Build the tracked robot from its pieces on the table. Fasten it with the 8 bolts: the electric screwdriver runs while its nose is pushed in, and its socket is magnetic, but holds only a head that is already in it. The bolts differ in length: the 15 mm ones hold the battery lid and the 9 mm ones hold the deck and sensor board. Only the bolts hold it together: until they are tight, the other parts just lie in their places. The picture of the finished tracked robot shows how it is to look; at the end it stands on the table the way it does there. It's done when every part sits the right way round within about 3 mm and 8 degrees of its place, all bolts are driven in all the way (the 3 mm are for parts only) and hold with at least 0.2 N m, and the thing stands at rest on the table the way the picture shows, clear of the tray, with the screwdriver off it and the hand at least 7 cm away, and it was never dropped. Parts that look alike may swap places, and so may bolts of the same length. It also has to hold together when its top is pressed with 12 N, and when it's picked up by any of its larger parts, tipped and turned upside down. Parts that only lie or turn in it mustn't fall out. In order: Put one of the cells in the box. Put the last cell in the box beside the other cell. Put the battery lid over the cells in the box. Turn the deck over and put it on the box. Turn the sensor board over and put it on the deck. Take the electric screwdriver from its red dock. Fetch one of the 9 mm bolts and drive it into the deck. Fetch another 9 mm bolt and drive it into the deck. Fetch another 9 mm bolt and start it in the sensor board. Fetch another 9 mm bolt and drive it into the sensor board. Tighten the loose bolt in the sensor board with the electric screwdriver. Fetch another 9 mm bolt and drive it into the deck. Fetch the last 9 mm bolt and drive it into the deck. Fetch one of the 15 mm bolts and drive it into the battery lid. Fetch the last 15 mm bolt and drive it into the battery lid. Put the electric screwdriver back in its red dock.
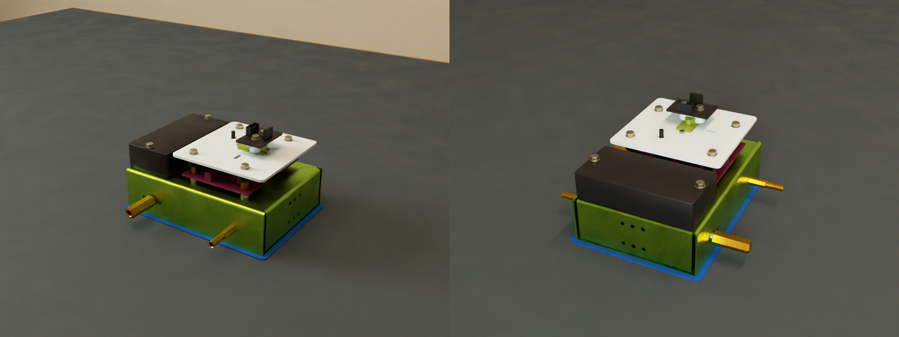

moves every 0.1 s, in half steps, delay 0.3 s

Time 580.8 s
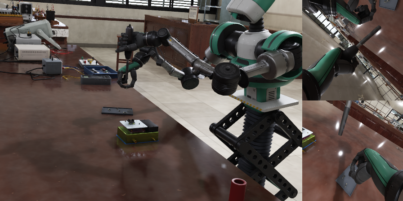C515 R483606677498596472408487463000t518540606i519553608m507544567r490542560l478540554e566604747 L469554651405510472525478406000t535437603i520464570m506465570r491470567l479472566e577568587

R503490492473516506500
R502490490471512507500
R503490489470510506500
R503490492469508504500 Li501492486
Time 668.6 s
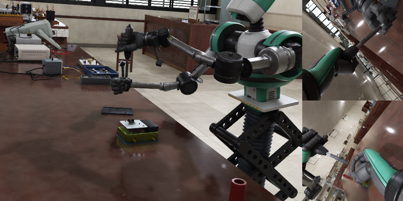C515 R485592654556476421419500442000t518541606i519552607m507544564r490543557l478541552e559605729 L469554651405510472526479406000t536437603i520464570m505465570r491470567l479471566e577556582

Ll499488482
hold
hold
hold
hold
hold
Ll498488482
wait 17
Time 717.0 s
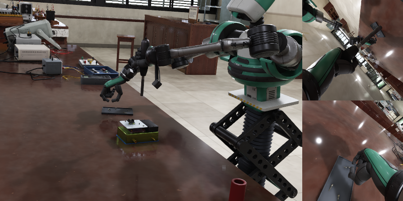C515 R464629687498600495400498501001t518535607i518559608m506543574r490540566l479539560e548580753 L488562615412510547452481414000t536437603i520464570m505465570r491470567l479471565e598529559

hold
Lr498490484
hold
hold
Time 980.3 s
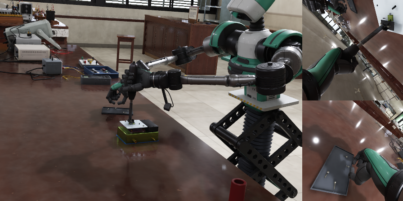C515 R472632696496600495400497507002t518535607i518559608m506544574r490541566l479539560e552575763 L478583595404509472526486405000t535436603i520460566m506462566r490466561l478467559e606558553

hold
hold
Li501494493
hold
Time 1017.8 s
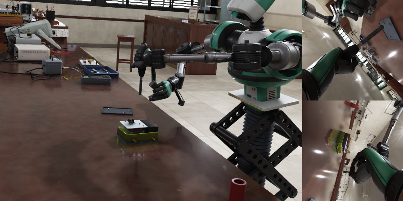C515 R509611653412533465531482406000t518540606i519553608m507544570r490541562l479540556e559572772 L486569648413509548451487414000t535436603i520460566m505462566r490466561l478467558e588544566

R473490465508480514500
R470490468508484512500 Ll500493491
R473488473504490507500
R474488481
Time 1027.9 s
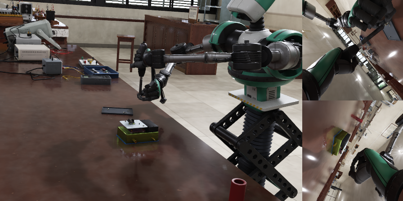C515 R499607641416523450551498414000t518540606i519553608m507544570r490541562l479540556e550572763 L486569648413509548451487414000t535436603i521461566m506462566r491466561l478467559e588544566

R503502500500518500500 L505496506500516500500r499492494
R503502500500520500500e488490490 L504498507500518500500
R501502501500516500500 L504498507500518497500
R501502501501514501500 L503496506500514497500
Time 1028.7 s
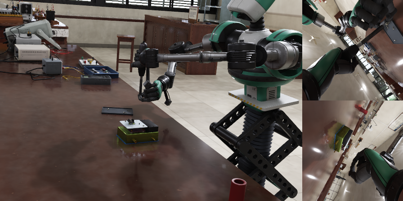C515 R499608642409523465536498407000t518540606i519553608m507544570r490541562l479540556e548570761 L487568651422509562437487423000t535436603i520460566m506462566r491465562l478467559e584544570

hold
Rt500503499i500497499m500500499r500500499
Rt500504498m500500497r500500497l500500498
Ri501497498
Rm500500497r500500497l500500498 Ll500494490
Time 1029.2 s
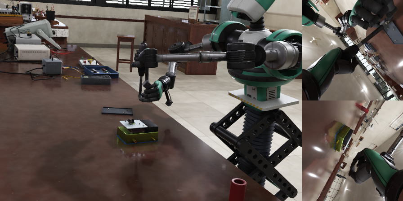C515 R499608642409523466535498406000t518540606i519553608m507544570r490541562l479540556e548570760 L487568651423509563437487424000t535436603i520460566m505462566r490466562l478467559e584544571

Rm500501498r500501498l500501498
Rm500501498
Rr500501498
Ri500496498m500500499
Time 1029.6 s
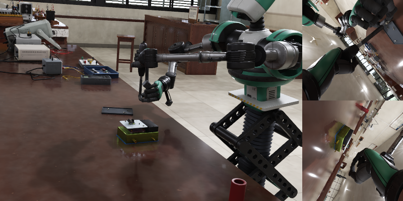C515 R499608642409523466535498406000t518540606i519553608m507544567r490541559l479540554e548570760 L487568651423509563437487424000t535436603i520460566m505462566r490466562l478467559e584544571

Lm500492494
hold
hold
hold
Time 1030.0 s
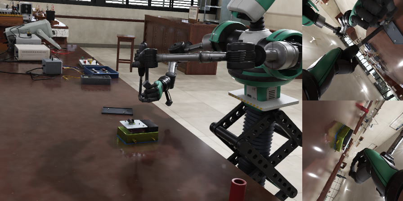C515 R499608642409523466535498406000t518540606i519553608m507545565r490542557l479541552e548570760 L487568651423509563437487424000t535436603i520460566m505462566r490466562l478468558e584544571

Lr499493493
Ll501493491
Lm500493493
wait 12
Ll500493491
hold
hold
hold
hold
hold
hold
Lr500493493
hold
hold
hold
hold
hold
hold
R500498500 Lr499493493
R500496500500492500500
R500494500500486500500
R500494503500482500500
R501494501499482499500
R500494500500484500500
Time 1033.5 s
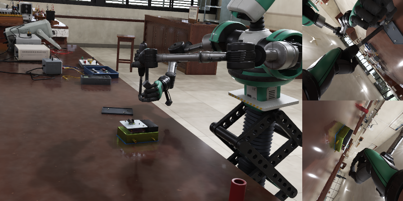C515 R499608642410523464537498407000t518540606i519553608m507545564r490542557l479541552e548570761 L487568651423509563437487424000t535436603i520460566m505462566r491466561l478467558e584544571

R500494500500488500500
R500494500
R500494500
R501492499500504500500
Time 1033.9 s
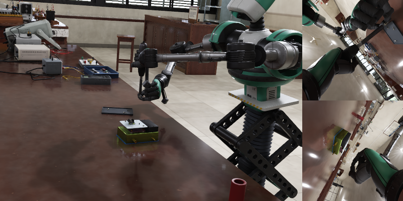C515 R499606641415523452549498413000t518540606i519553608m507545564r490542557l479541552e550570763 L487568651423510563437487424000t535436603i520460566m505462566r491466561l478467558e584544571

R503494500500508500500
R501494501500508500500
hold
hold
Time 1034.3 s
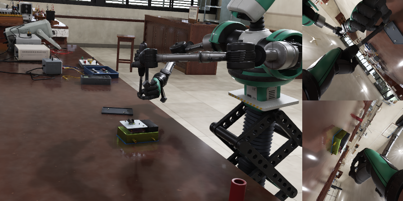C515 R499605641415524452548498413000t518540606i519553608m507545564r490542557l479541552e549569763 L487568651423509563437487424000t535436603i520460566m505462566r491466561l478467558e584544571

R500498500500498500500
R500496500500494500500
R500498500500490500500
R500498500500490500500 Lr499493493
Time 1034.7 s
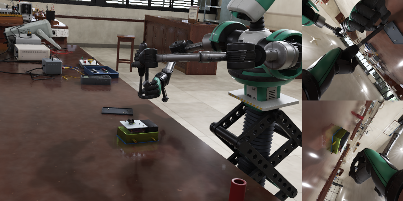C515 R499605642414524455546498411000t518540606i519553608m507545564r490542557l479541552e549568763 L487568651423509563437487424000t535436603i520460566m505462566r491466561l478467558e584544571

R500498500500490500500
R501498501500492500500
R501498501499494501500
R500498500499500501500t500504498 Li501494493
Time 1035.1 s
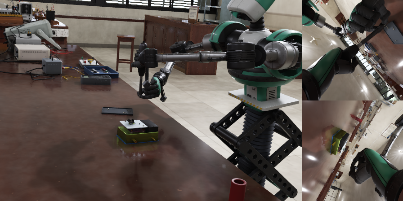C515 R499605641417524450551498414000t518540606i519553608m507545564r490542557l479541552e550569764 L487568651423510563437487424000t535436603i520460566m505462566r491466561l478467558e584544571

R500496500500504500500
R501494499500508500500
R501496499500510500500
R501498501500508500500e489482497
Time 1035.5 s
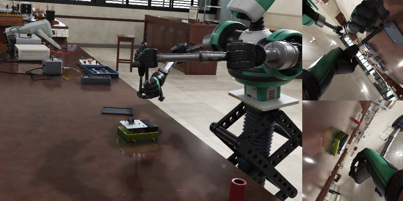C515 R499605641419523446554498416000t518540606i519553608m507545564r490542557l479541552e551572764 L487568651423510563437487424000t535436603i520460566m505462566r490466561l478467558e584544571

R501498501
R501500501
R500504500500498500500
R500508500
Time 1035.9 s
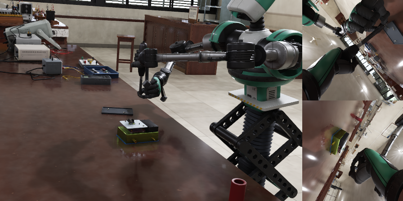C515 R499604641416523452549498413000t518540606i519553608m507545564r490542557l479541552e549568763 L487568651423510563437487424000t535436603i521460566m505462566r490466561l478467558e584544571

R503510500
R503508500
R501508501
R500506500
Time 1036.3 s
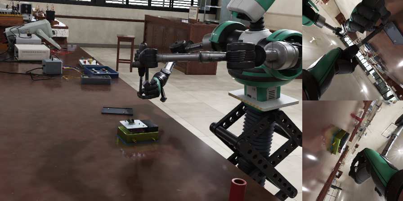C515 R499605641416523451550498413000t518540606i519553608m507545564r490542557l479541552e549569763 L487569651423510563437487424000t535436603i521460566m505462566r490466561l478467558e584544571

R500504500
R501504499
Li500494492
hold
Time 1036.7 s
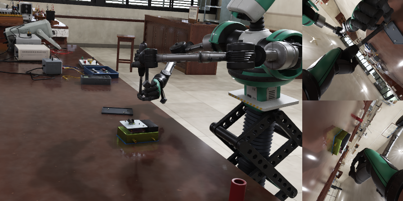C515 R499607641416523451550498413000t518540606i519553608m507545564r490542557l479541552e550570763 L487568651423510563437487424000t535436603i521460566m505462566r490466561l478467558e584544571

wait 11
Li500494493
hold
Rt499504498
hold
hold
hold
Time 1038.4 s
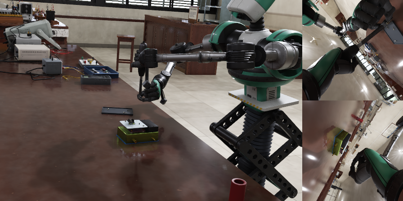C515 R499608641416523451550498413000t518540606i519553608m507545564r490542557l479541552e550571763 L487568651423509563437487424000t535436603i520460566m505462566r490466561l478467558e584544571

hold
hold
hold
hold
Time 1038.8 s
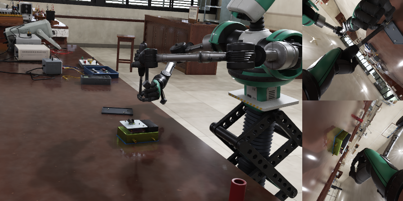C515 R499608641416523451550498413000t517540606i519553608m507545564r490542557l479541552e550571763 L487568651423509563437487424000t535436603i520460566m505462566r490466561l478467558e584544571

hold
Li501494493
hold
hold
hold
Rt501504498
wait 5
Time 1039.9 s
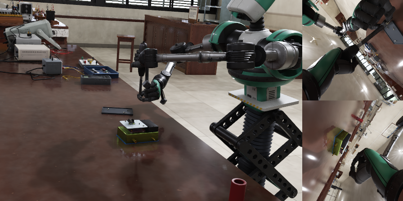C515 R499608641416523451550497413000t517540606i519553608m507545564r490542557l479541552e550571763 L487568651423509563437487424000t535436603i520460566m505462566r490466561l478467558e584544571

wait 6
R501496501500498500500
R501494501500494500500
R501492501500490500500
R501492501500490500500
R500492500500492500500
R500494500 Li500494492
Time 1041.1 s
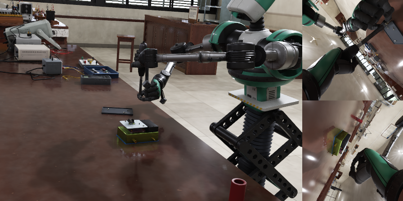C515 R499607641418523448552497415000t517540606i519553608m507545564r490542557l479541552e551572764 L487568651423509563437487424000t535436603i520460566m505462566r490466561l478467558e584544571

R500492500500502500500
R501492499500506500500
R501492499500508500500
R501496501500506500500
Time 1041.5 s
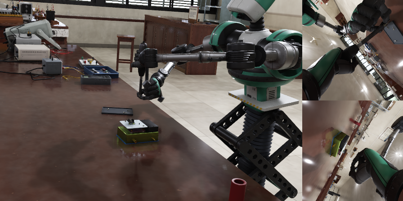C515 R499606641420523445556498417000t517540606i519553608m507545564r490542557l479541552e551572764 L487568651423510563437487424000t535436603i520460566m505462566r490466561l478467558e584544571

R501496501
R501496501
R501496501501496501500
R501498501501492501500 Li500494493
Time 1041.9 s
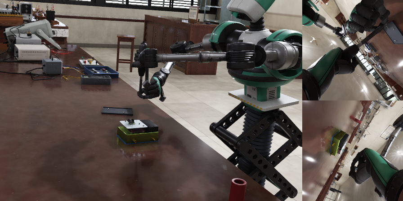C515 R499604641418523449552497415000t517540606i519553608m507545564r490542557l479541552e550569764 L487568651423509563437487424000t535436603i520461566m505462566r490466561l478467558e584544571

R500498500500490500500
R500498500500490500500
R500498500500492500500
R501498501500492500500
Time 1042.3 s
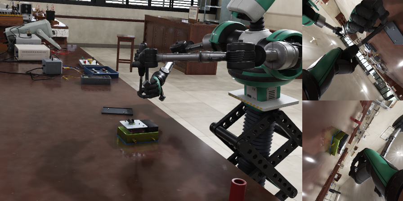C515 R499604641419523446555498416000t518540606i519553608m507545564r490542557l479541552e550569764 L487568651423510563437487424000t535436603i520460566m505462566r490466561l478467558e584544571

hold
R500498500500502500500
R501498499500506500500
R501498499500508500500
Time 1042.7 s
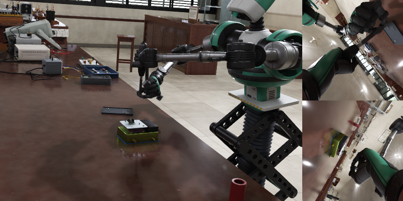C515 R499604641423523441560498420000t518540606i519553608m507545564r490542557l479541552e553574764 L487568651423510563437487424000t535436603i520460566m505462566r490466561l478467558e584544571

R500498500500508500500
R500496503500508500500
R501498501 Ll500493491
R501500501499500501500 Li501494492
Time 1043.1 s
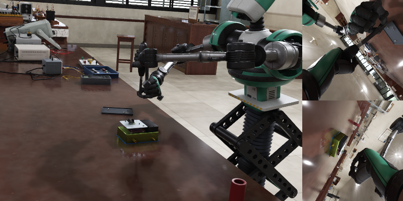C515 R499604641421524443558498418000t518540606i519553608m507545564r490542557l479541552e551572764 L487568651423510563437487424000t535436603i520460566m505462566r490466561l478467559e584544571

R501504501500496500500
R501508501
R500508500500500500500
R501510499 Lr499493492
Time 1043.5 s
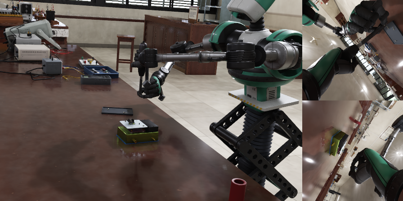C515 R499604641419523446555498417000t518540606i519553608m507545564r490542557l479541552e551570764 L487568651423510563437487424000t535436603i520460566m505462566r490466561l478467558e584544571

R501508499 Lm499492494
R503508500
hold
R500502500
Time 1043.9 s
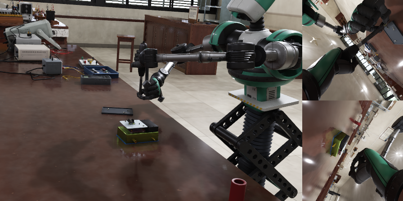C515 R499606641420523445556498417000t518540606i519553608m507545564r490542557l479541552e552573764 L487569651423510563437487424000t535436603i520461566m505462566r490466561l478467558e584544571

hold
hold
Lm500492493
Lr499493493
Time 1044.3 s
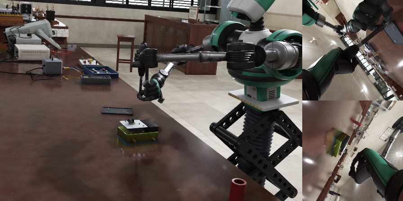C515 R499607641420524445556498417000t518540606i519553608m507545564r490542557l479541552e552574764 L487568651423509563437487424000t535436603i520461566m505462566r490466561l478467558e584544571

Li500494493
hold
hold
hold
Lr500493493
hold
hold
hold
Lm500493493
hold
Li501494493
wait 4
Lr499493493
hold
hold
hold
Rt499504497
hold
Lr499492494
Li500494493
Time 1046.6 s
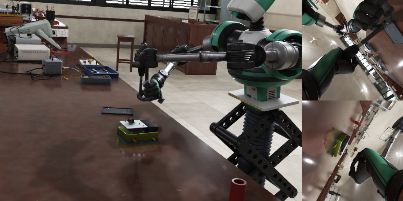C515 R499607641420523445556498417000t518540606i519553608m507545564r490542557l479541552e552574764 L487568651423509563437487424000t535436603i520460566m505462566r491466561l478467558e584544571

hold
hold
Lr499493493
Rt501504498
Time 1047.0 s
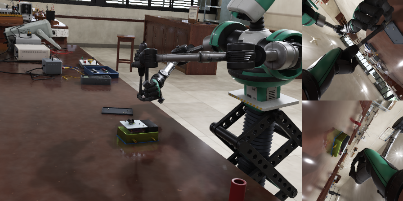C515 R499607641420523445556498417000t517540606i519553608m507545564r490542557l479541552e552574764 L487568651423510563437487424000t535436603i520460566m505462566r491465562l478467558e584544571

hold
hold
hold
hold
hold
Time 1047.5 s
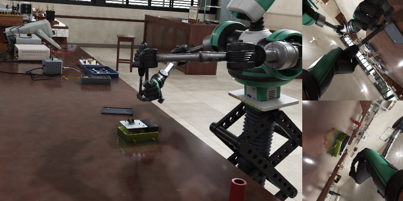C515 R499607641420523445556498417000t517540606i519553608m507545564r490542557l479541552e552574764 L487568651423509563437487424000t535436603i520460566m505462566r490466562l478467558e584544571

hold
L501492499
L501480499
L502464496503498500500
L503452486510496502500
L511442479518492502500
L522430477524490500500m500492494e534498463
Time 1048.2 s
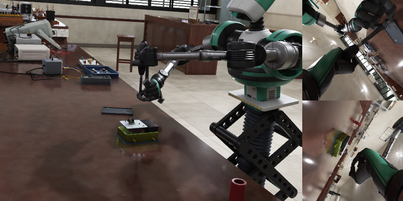C515 R499607641420523445556498417000t517540606i519553608m507545564r490542557l479541552e552574764 L487565650422509562437487423000t535436603i520460566m505462566r490466562l478467558e584543570

L542430480523490498500
L567442493516492496500l501493491
L585466506510496493500
L591484513
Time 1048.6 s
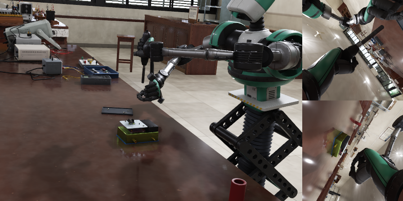C515 R499607641420523445556498417000t517540606i519553608m507545564r490542557l479541552e552574764 L491551646418499557443499418000t535436603i520460566m506462566r490466562l478467559e591543562

L593506515503502500500e557510461
L590524515503500506500m500493493r499493492
L583540513505498509500i501494492
L575556510509498513500
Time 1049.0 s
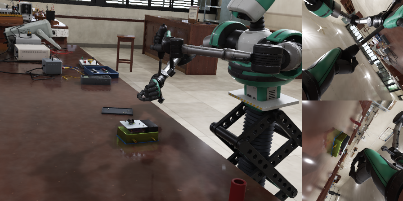C515 R499607641420523445556498417000t517540606i519553608m507545564r490542557l479541552e552574764 L510547648417498556444504417000t535436603i520460566m506462566r490466562l478467559e604543553

L556568508512494516500
L534576510516490515500e532596505
L514570512515490510500r499493493
L505552512511492509500
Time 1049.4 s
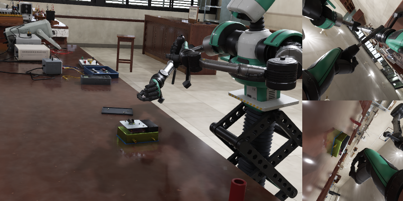C515 R499607641420523445556498417000t517540606i519553608m507545564r490542557l479541552e552574764 L524557649416488553446504416000t535436603i521460566m506462566r490466561l478467559e613553548

L501530507507496505500i500494492l500493491
L503512503504498502500
L501502501
hold
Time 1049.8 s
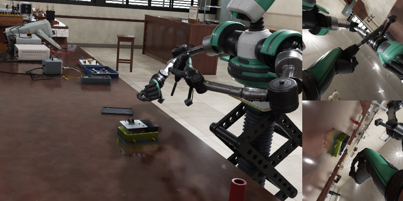C515 R499607641420523445556498417000t517540606i519553608m507545564r490542557l479541552e552574764 L527569651414476546451508413000t535436603i521461566m506462566r490466561l478467559e618571551

hold
hold
hold
hold
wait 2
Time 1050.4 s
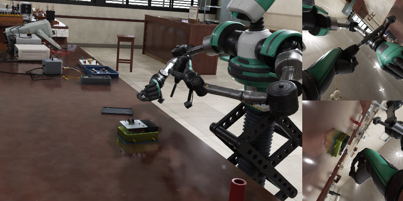C515 R499607641420523445556498417000t517540606i519553608m507545564r490542557l479541552e552574764 L527570651414475545452509413000t535436603i520460566m505462566r491466561l478467559e619574552

Lm499493493
Li500494493
hold
hold
hold
hold
Lr500492493
hold
hold
Li501494493
hold
Ll500493490
Lm500492494
hold
hold
Lr499493493
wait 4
Lm500493493
Rt502504499
hold
hold
Rt501504498 Lr499493493
Rt500504498
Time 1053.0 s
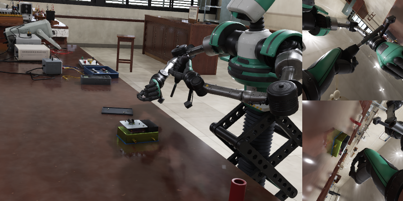C515 R499607641420523445556498417000t518540607i519553608m507545564r490542557l479541552e552574764 L527570651414475545452509413000t535436603i520460566m506462566r491466561l478467558e619574552

hold
Ll501493491
hold
Li500494492
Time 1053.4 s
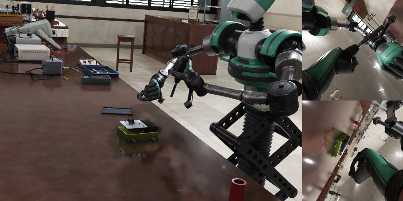C515 R499607641420523445556498417000t518540607i519553608m507545564r490542557l479541552e552574764 L527570651414475545452509413000t535436603i520460566m506462566r491466561l478467558e619574552

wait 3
L500498500499500499500
L497484500494502497500
L493468501489506494500
L486446502482510489500
L479428503478512485500
L470414503474514486500
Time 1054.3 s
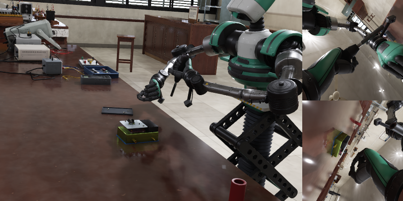C515 R499607641420523445556498417000t518540607i519553608m507545564r490542557l479541552e552574764 L527567651415478547450507414000t535436603i520461566m506462566r491466561l478467558e617570550

L463410504471514486500
L453410505474512489500
L445416508476508495500l500493491e456392538
L432434509480504502500i500494493
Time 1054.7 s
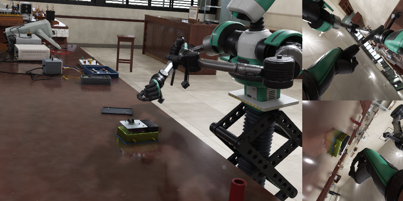C515 R499607641420523445556498417000t518540607i519553608m507545564r490542557l479541552e552574764 L522554652418492557443498418000t535436603i520460566m506462566r491466561l478467558e611552549

L419454510483502508500
L413490507487500507500
L416522501490500507500
L431554493496500501500e455524536
